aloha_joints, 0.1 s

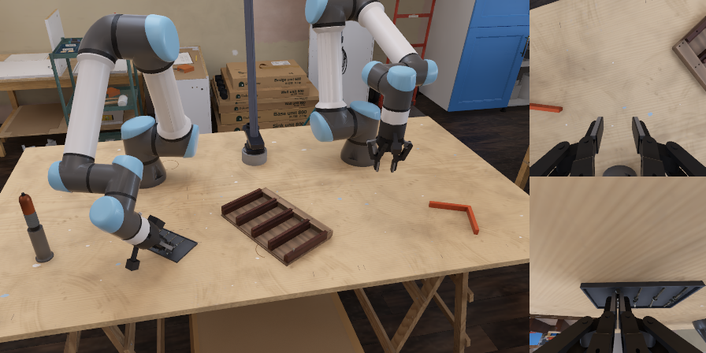R joints -17 23 112 102 74 -158, 498 -346 790, -43 41 -80, -69 -72 0, 2. L joints -8 -15 126 112 89 -23, 430 330 951, 0 0 -100, -26 -97 0, 40. Camera 1469 -268 1615, -83 18 -53, 20 98 1
[-0.132, -0.263, 2.207, 1.953, 1.554, -0.393, 0.47, -0.298, 0.398, 1.960, 1.777, 1.296, -2.756, 0.02]

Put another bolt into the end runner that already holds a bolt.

[-0.132, -0.263, 2.207, 1.953, 1.554, -0.394, 0.47, -0.296, 0.385, 1.954, 1.759, 1.295, -2.754, 0.00]
